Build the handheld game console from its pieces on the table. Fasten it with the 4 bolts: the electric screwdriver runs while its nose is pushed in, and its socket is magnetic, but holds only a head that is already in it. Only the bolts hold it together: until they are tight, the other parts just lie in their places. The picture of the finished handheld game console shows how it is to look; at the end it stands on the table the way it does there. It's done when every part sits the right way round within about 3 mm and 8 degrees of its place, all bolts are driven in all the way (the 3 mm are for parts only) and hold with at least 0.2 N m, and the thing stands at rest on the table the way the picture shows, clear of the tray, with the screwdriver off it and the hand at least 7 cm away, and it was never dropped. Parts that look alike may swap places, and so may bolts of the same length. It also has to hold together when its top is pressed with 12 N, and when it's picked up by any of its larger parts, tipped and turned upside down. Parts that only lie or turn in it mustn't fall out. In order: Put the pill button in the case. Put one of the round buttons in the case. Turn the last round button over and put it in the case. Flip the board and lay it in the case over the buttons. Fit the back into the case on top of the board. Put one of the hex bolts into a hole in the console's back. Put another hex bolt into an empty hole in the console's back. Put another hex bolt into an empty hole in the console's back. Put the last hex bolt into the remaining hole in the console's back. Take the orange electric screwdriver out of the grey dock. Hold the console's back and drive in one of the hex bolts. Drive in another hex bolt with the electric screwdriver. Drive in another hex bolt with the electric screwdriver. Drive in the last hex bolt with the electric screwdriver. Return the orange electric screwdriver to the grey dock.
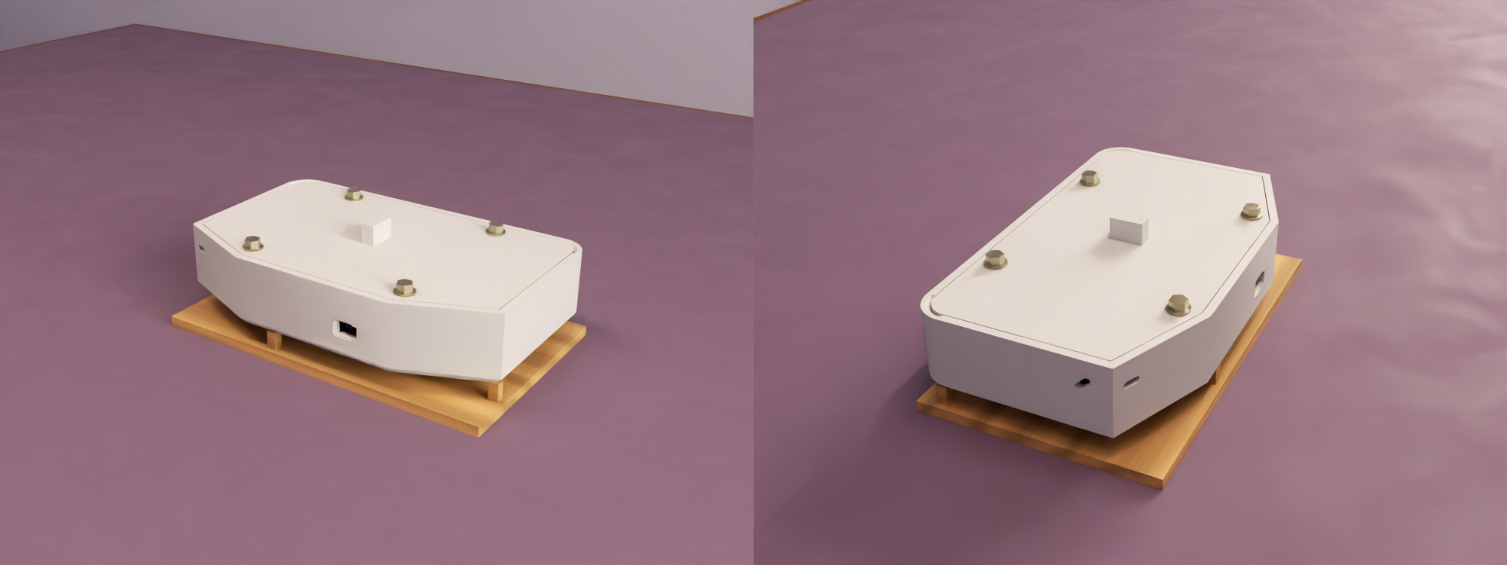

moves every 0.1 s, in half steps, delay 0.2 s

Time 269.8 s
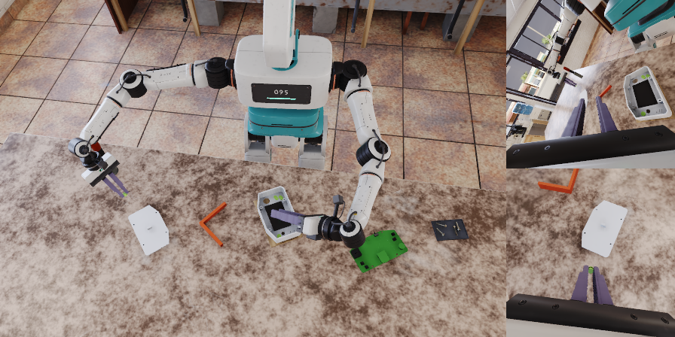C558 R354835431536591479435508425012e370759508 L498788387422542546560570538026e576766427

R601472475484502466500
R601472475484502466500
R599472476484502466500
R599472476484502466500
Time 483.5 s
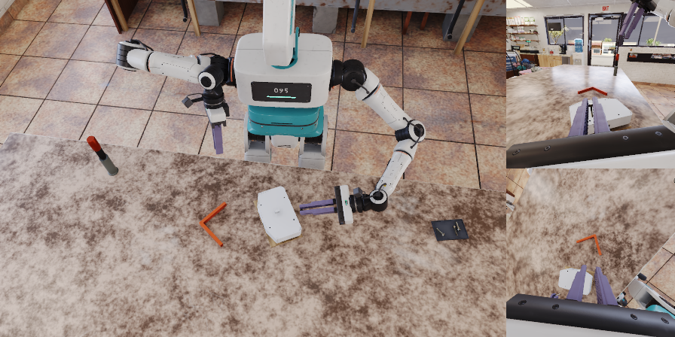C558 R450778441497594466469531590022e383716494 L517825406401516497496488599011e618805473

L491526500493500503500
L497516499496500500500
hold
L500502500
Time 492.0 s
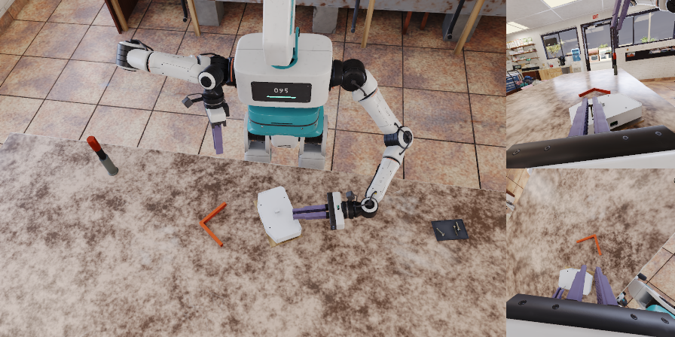C558 R450778441497594466469531590022e383716494 L513831406401511497497499600011e614810474

L500504500
L500504500504500498500
L500506500506500499500
L501506497
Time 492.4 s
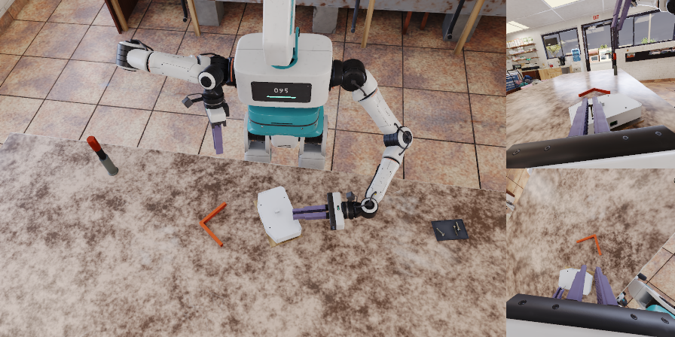C558 R450778441497594466469531590022e383716494 L513832406401511498497497600011e614810474

L499506498
L500506500
hold
L500504500
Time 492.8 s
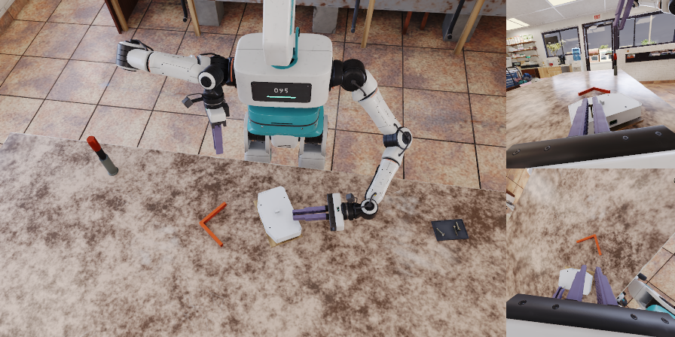C558 R450778441497594466469532590022e383716494 L513833406401510498497495600011e613811473

hold
L500502500
hold
hold
hold
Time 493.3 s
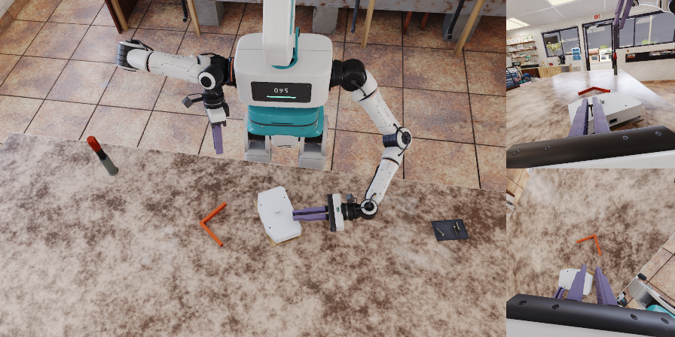C558 R450778441497594466469531590022e383716494 L513834406401511498497495600011e613811473

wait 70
L500504500
L501506502501500502500
L501512502
L500514500500500504500
L500514500
L500512500
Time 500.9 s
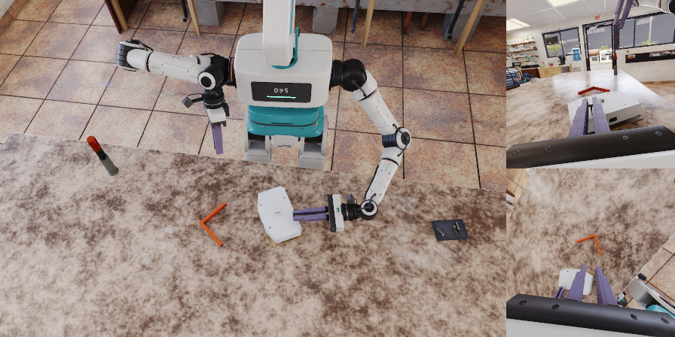C558 R450778441497594466469532590022e383716494 L513836406400509498497495600011e611812474

L500508500
L500506500
hold
hold
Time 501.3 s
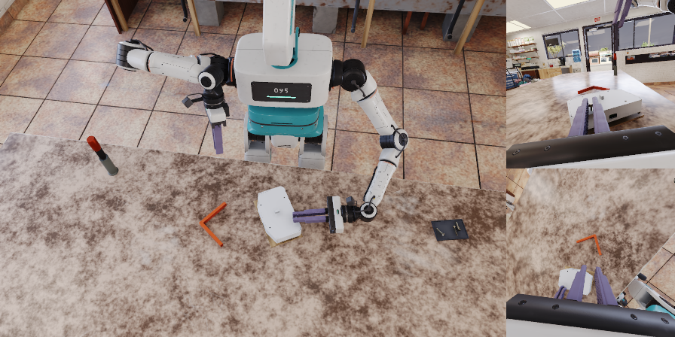C558 R450778441497594466469532590022e383716494 L513838406400508498497495600011e610813474

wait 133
L500500500500500500515
L500500500500500500507
hold
hold
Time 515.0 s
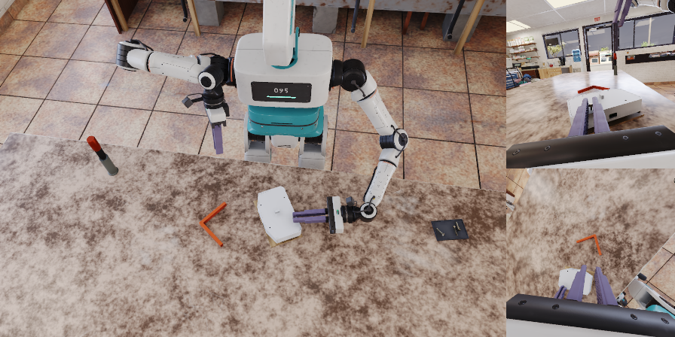C558 R450778441497594466469532590022e383716494 L513838406400508498497495600011e610813474

hold
hold
hold
hold
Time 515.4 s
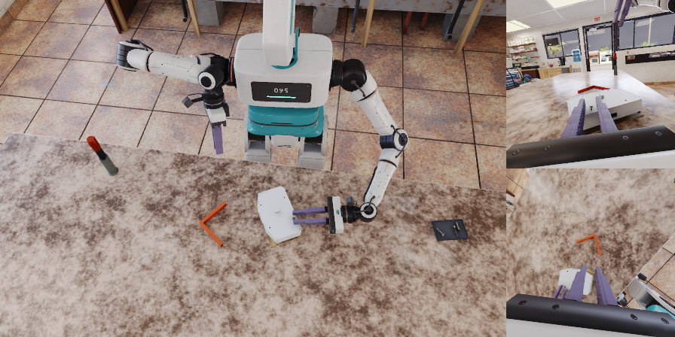C558 R450778441497594466469532590022e383716494 L513838406400508498497495600017e610813474

hold
L504494500
L511484499
L524476500505500496500
L537470498512498492500
